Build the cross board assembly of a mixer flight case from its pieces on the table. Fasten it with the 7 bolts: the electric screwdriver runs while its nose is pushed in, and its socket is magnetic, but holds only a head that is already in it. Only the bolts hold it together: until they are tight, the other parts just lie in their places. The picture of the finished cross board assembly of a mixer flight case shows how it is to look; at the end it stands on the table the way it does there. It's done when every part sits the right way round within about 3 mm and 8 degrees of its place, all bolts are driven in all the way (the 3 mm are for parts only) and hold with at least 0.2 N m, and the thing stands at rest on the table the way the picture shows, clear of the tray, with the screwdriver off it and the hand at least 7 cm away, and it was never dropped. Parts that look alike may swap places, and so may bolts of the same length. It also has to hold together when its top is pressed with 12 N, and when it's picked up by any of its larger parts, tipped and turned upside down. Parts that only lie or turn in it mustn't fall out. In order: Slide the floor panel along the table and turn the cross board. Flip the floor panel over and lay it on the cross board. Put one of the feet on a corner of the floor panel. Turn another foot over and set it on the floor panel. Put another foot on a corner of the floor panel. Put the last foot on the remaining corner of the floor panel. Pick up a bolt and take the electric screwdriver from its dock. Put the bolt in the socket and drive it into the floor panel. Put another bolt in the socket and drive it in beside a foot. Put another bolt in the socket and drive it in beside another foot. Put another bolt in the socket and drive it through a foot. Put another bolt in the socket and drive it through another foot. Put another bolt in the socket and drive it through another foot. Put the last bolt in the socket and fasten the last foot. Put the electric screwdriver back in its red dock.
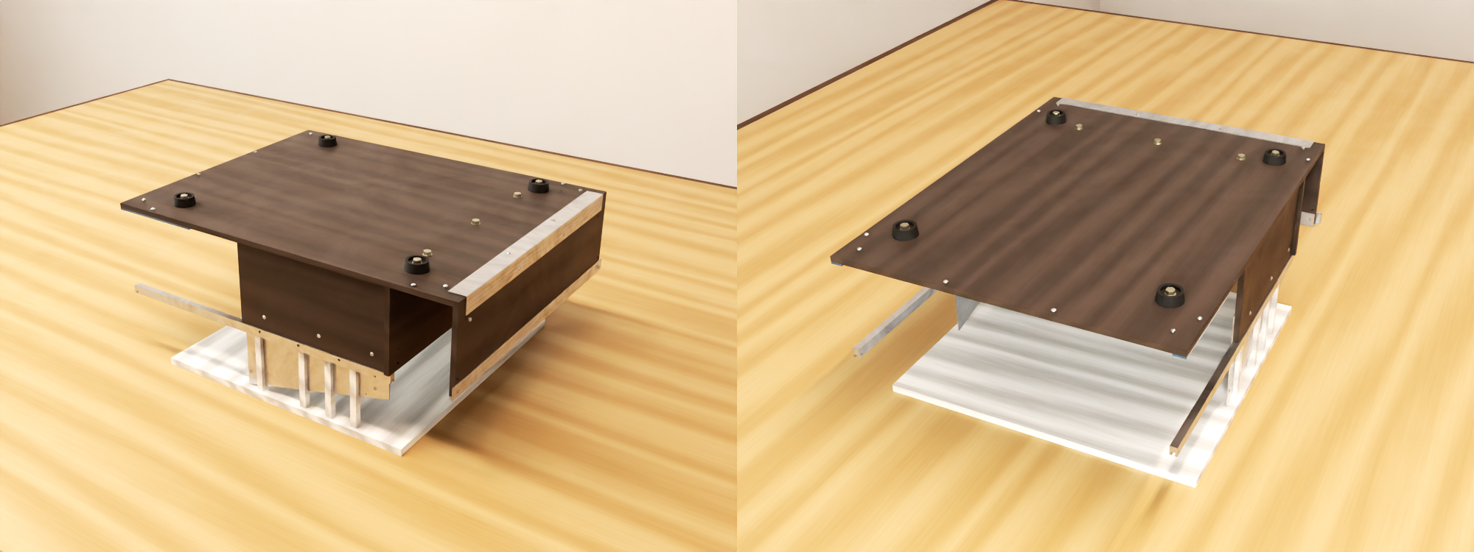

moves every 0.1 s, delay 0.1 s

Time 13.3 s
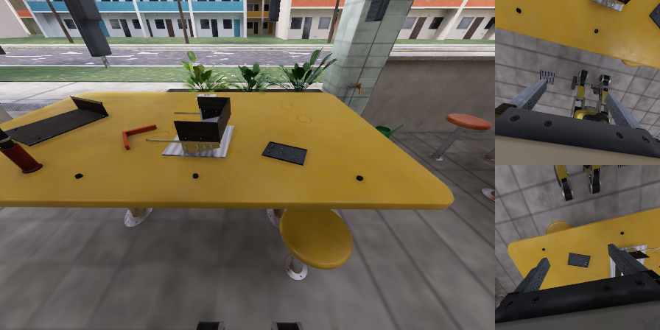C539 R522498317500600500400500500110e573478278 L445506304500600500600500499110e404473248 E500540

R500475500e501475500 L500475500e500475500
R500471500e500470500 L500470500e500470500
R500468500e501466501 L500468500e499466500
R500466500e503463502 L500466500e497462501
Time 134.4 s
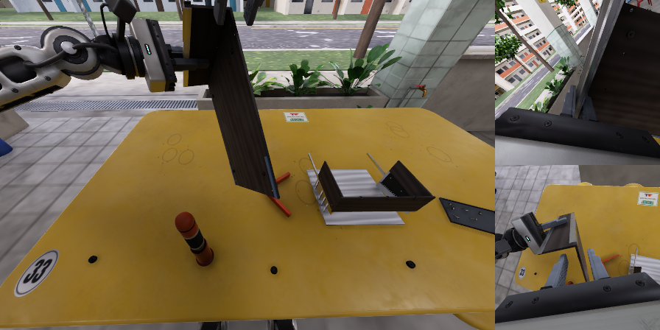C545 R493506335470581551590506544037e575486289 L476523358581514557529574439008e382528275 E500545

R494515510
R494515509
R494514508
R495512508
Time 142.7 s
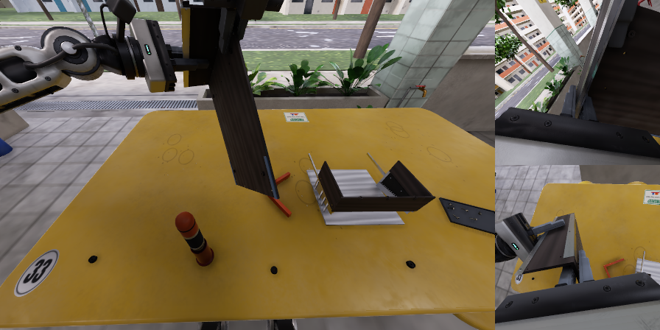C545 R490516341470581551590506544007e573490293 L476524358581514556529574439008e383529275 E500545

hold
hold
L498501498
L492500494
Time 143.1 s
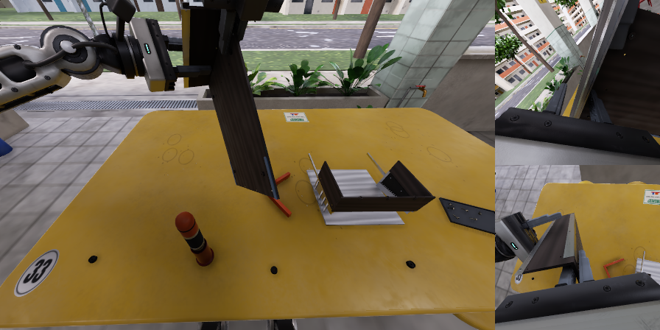C545 R490516341470581551590506544007e573490293 L476523358581514556529574439040e383529275 E500545

L484498489
R500499499 L478496484
L474495481
L473495480500501501500
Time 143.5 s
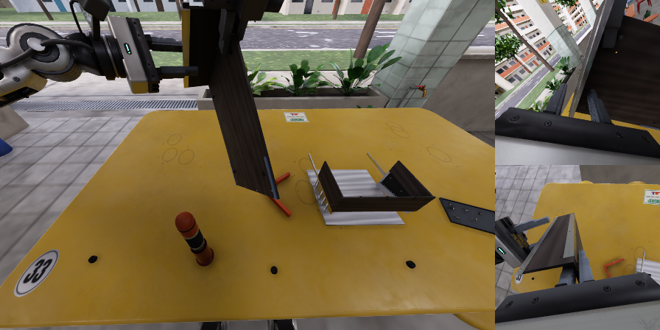C545 R490516341470581551590506544007e573490293 L469522353581514557530574439040e379530269 E500545

L475499480500505502503
L481505480499510505500
L484510481498514507500
L485512480498517508500
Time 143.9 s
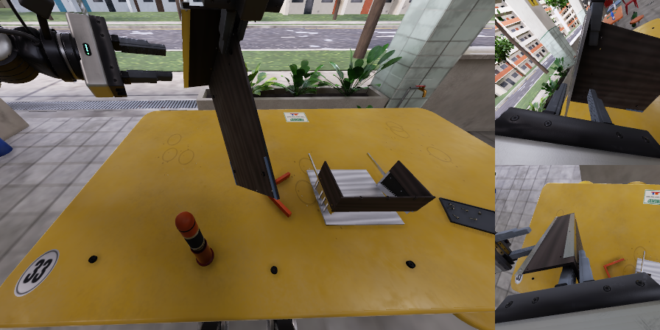C545 R490516341470581551590506544007e573490293 L459523344585519548520574436040e374531259 E500545

R501499500501499499500 L484512479498517508497
R502499500501498498500 L484512479498517508500
R503500500502497497500 L484512480498517508494
R504500500503496496500 L484512480498517508500
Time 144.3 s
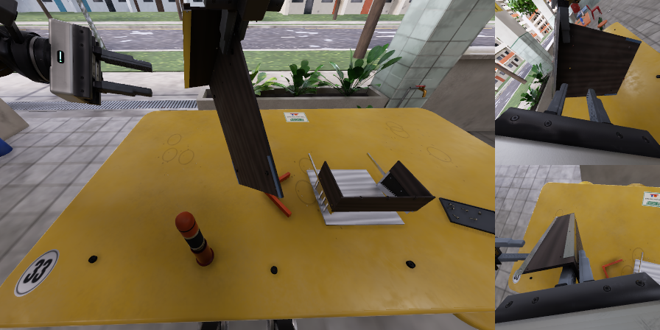C545 R490516341470581551589504546007e573490293 L452528335592531525494573432036e374532258 E500545

R505500499503494494500 L483512479497517508500
R506500499504493492500 L482512479498517509500
R507500499505492491500 L482512480499517509500
R508500500506491490500 L482512480499516508500
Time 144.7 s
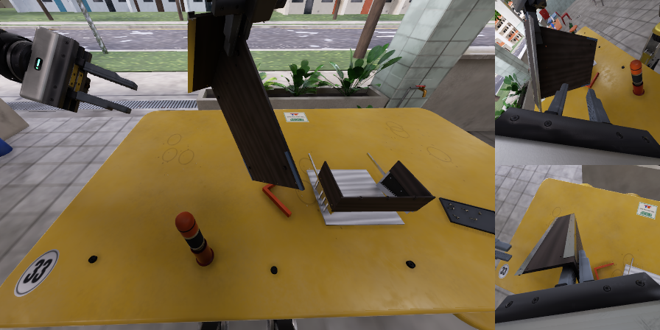C545 R492516341474581553584492554007e574490293 L444533326591543501468569435036e374532259 E500545

R509501500507490490500 L482512480500516508503
R509502499508489489500 L481512480502517508500
R509502498509488489500 L481513480503517508495
R509502499510488489500 L482514482503517508500
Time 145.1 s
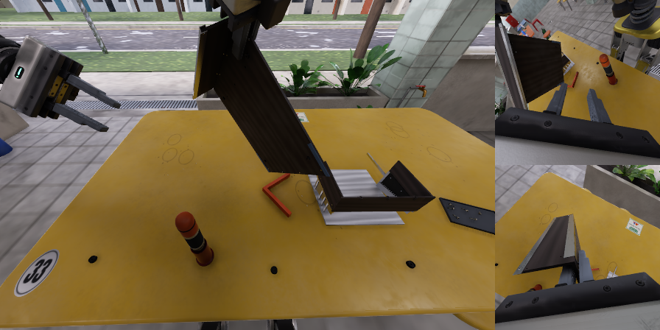C545 R496517341478578558572473564007e576490291 L436538317583553480446565447039e375532261 E500545

R509503499510488490500 L483516483503517508500
R509503499510489490500 L484518485504517508500
R509504499510489490500 L485521486504516508500e500498501
R508504499511488491500 L486522487504516508500
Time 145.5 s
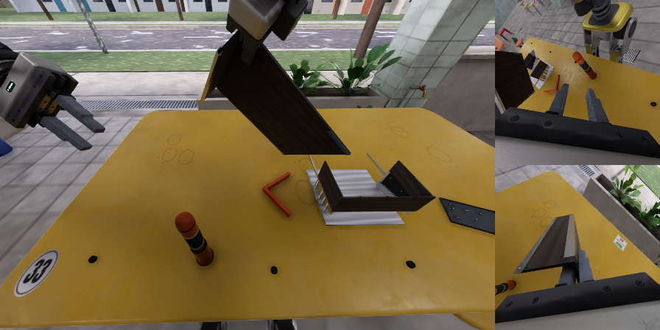C545 R500519341478572566554453570007e581490290 L428546310569563465427560466034e375532262 E500545

R508505500511488492500 L487522487504517507500
R508506500512489492500 L488523488504517507500
R508506500512489492500 L487523490505517507500e499496499
R508506499513489493500 L486523490506517506500
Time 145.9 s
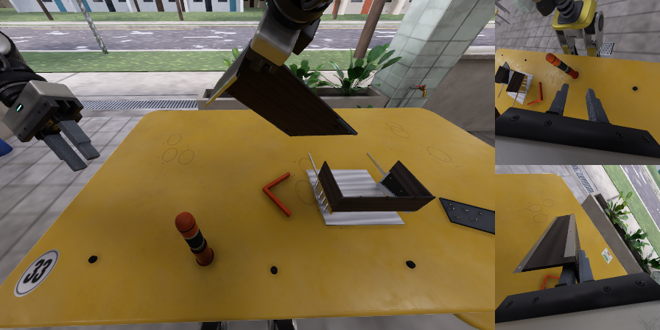C545 R503521341474562574535435568007e588493288 L423556305551572454416553489034e376533263 E500545

R508507500513489494500 L486523490507516505500e498495495
R507508500513488494500 L488524490507516505500
R506508499513488494500 L489524491507516504500
R507509498514489495500 L489524491507516504500
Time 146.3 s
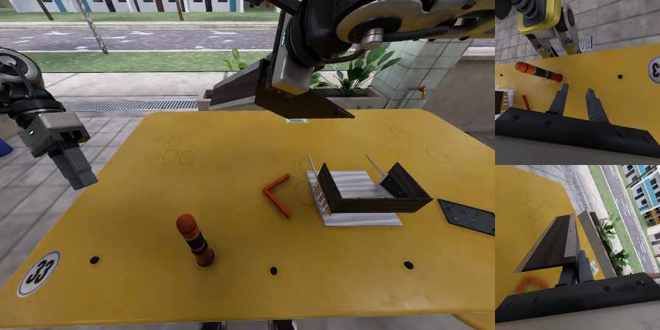C545 R507527341465550579517420558007e596498286 L417568301533580451413546516034e375532261 E500545

R507509499514489496500 L488524492508517503500
R507509499514489497500 L488524492508517503500
R507509499514489497500 L487523492508516503500
R507509498515489497500 L487523492508516502500
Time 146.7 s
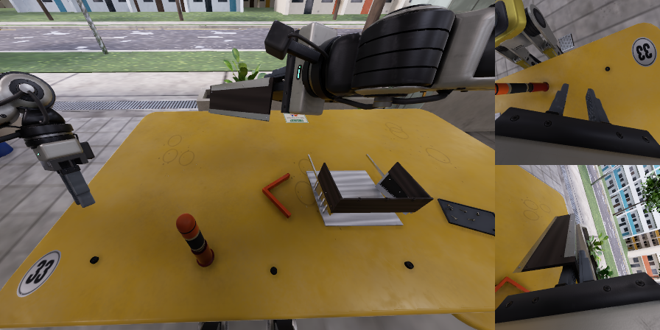C545 R509531340454536581504409542007e605507283 L412578297517587454418539542034e373534257 E500545

R507510498515489498500 L487523491508516502500
R506512498515488499500 L488523492509517502500
R505511497513489500500 L489521493508516501500
R504509497511492500500 L491516495506512500500
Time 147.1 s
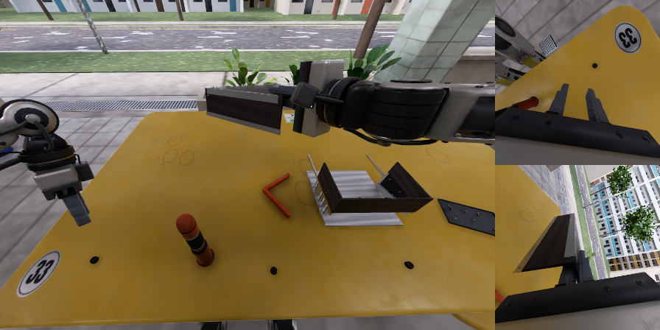C545 R512535340442522578497403524007e613518277 L407587294506592461429531563034e372534251 E500545

R504506498509494500500 L493513496505509500500
R505506499508495501500 L495512497505509500500
R505505499508495501500 L494514495505511499500
R505506498509494501500 L491518493507514498500
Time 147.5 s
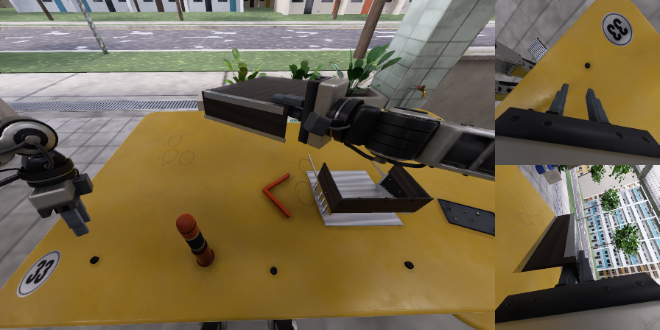C545 R514539338432510573496401510007e617538272 L404594292499595470442524578034e370534246 E500545

R505506498509494501500 L490522492508516498500e497499479
R504506498508495501500 L491523492508516498500
R502503499507496501500 L491523493508516497500
R501502498505497501500 L491523493508516497500
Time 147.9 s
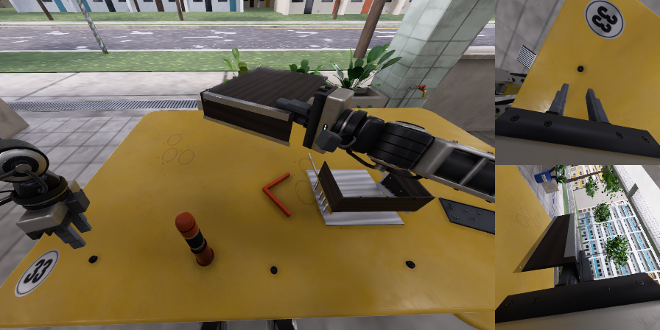C545 R516541338426502567496400498007e619548266 L400602289497598481463516591034e369532238 E500545

R501501498504499501500 L490523492508516497500
L490522493508516497500e500497481
L491520494507515497500
L493516495506512498500
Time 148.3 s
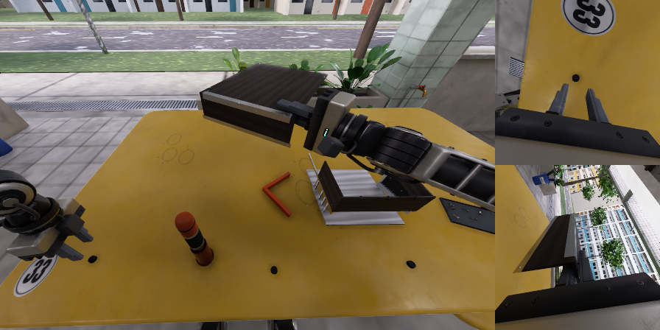C545 R516541337425499566497400495007e619552264 L396611286498600494486506599034e369528230 E500545

R500498500 L494512496504509498500
R500499500502499501500 L496508497503507499500
L498504498502504499500
L499501499
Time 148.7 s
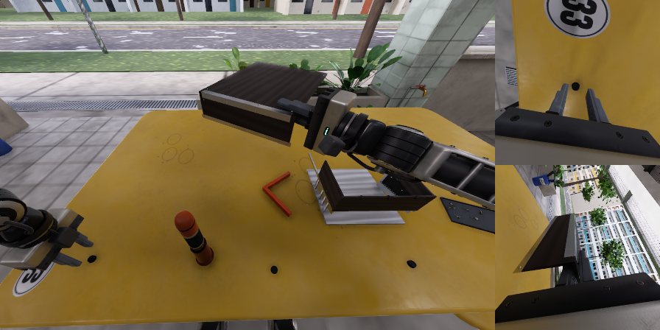C545 R516541337424498566498400494007e619552264 L394616284500600499500501600034e370527226 E500545

L499500500
hold
hold
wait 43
L501503500
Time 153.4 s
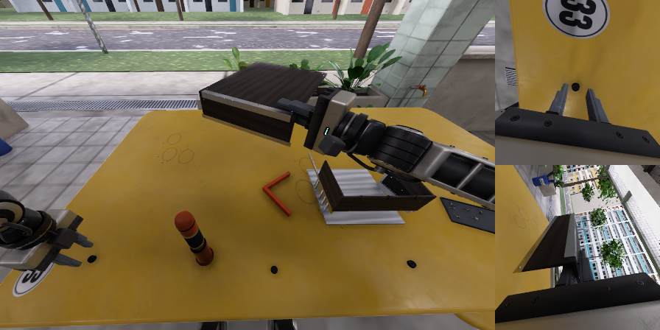C545 R516541337425498566498400495007e619552264 L393616284500600500500500600034e370526225 E500545

L504509499
L506513498
L504513498
L502511499
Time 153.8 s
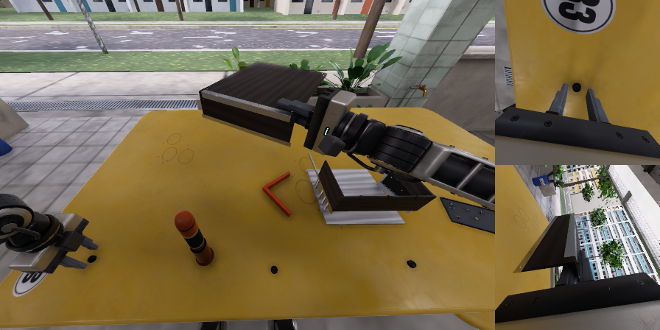C545 R516541337425498566498400495007e619552264 L395620284500600500500500600034e369527227 E500545

L501510500
L500508500
L500504500
hold
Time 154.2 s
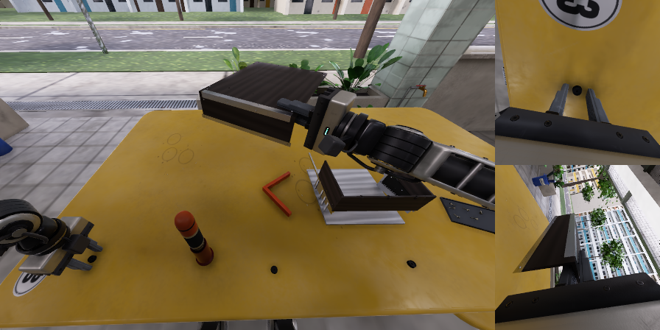C545 R516541337425498566498400494007e619552264 L395623284500600500500500600034e369529229 E500545

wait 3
L500502499
L500499499
L500498499500500500496
hold
hold
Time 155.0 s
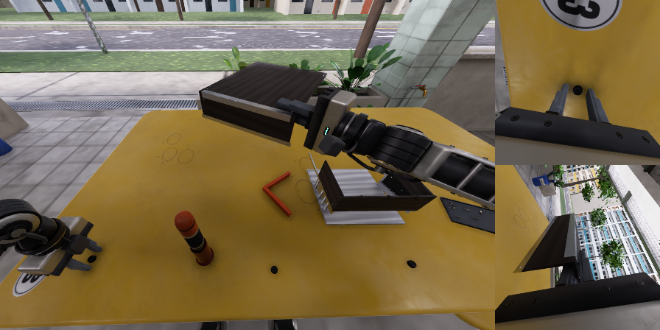C545 R516541337425498566498400495007e619552264 L395623284500600500500500600030e369528229 E500545

L500499500500500500496
hold
L500500500500500500496
hold
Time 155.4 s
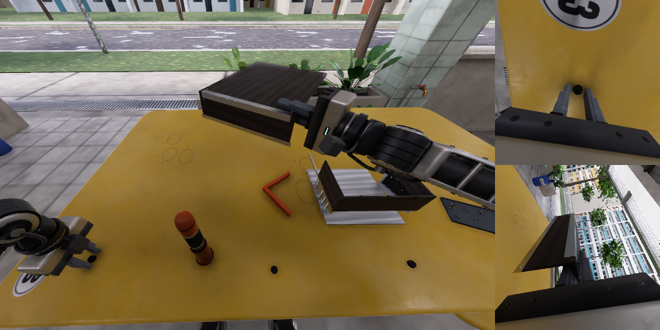C545 R516541337425498566498400495007e619552264 L395622284500600500500500600022e369528229 E500545

L500500500500500500496
hold
L500500500500500500496
hold
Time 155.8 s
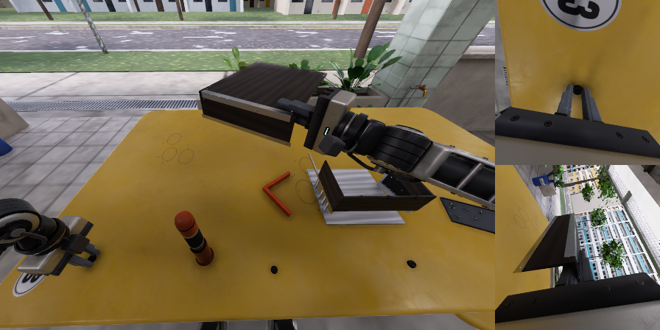C545 R516541337425498566498400495007e619552264 L395623284500600500500500600018e369528229 E500545

hold
hold
L500500500500500500496
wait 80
L500499500
L499492500
L500484501
L502474503
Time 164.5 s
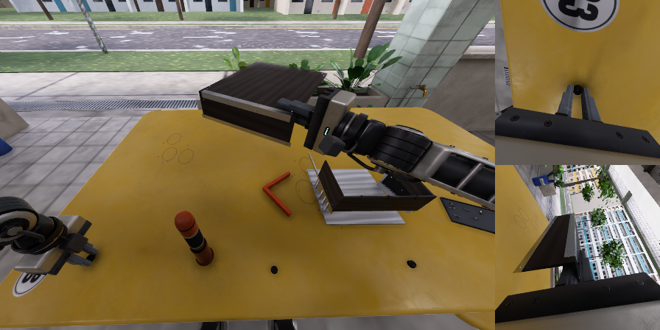C545 R516541337425498566498400495007e619552264 L395620284500600500500500600017e369528228 E500545

L505466507
L508460512
L511457516
L511454517
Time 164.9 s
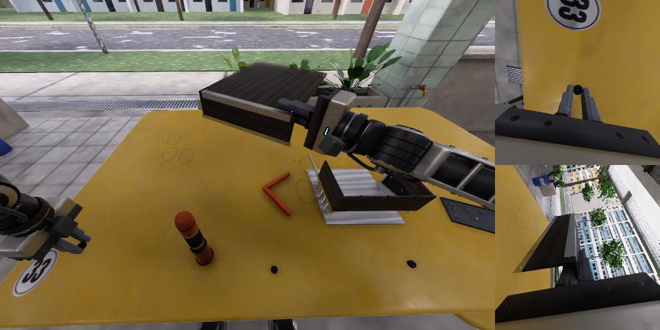C545 R516541337425498566498400494007e619552264 L398605288500600500500500600017e370526225 E500545

L511453517
L512452516
L512453516
L513454519
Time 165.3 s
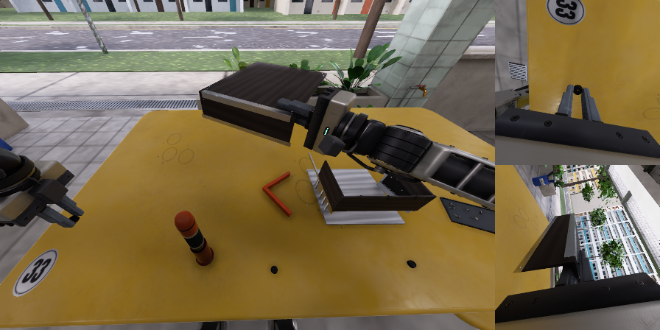C545 R516541337425498566498400495007e619552264 L403584295500600500500500600017e369527230 E500545

L515456523e502502535
L519463528
R500499500501500500500 L521470532e508499548
L521476531
